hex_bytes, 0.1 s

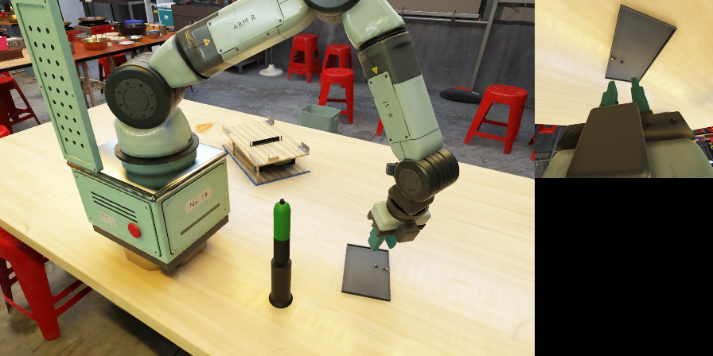R 235 500 573, -7 94 34, -98 0 -22, 27. Camera 579, 0 51 86, 100 1 0

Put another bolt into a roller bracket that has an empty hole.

80F80680E812724816B69
